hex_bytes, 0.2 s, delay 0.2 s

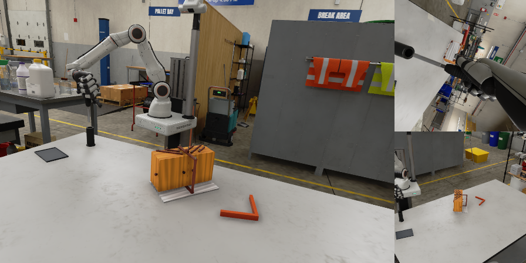R -567 224 1107, -1 36 -93, 100 0 -2, 0, tips 91 137 113, 31 61 109, 7 55 90, -17 55 79, -41 63 74. Base. Camera 503, 3 30 95, 100 -10 0

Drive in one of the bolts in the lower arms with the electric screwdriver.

75A91F8657D18227DDFF18008008007FE7F27F68008008007FF7F87EE7F47FC7F7800800800
